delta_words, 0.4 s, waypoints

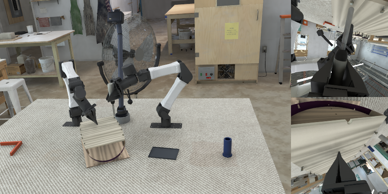R -340 723 1460, 54 78 -32, 77 -31 55, 0. L -262 611 1527, -89 27 -37, 38 0 -92, 29. Camera 852, -3 37 93, 100 8 0

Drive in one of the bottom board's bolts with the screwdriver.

R right 0 tipaway 0 L right 0 close 10
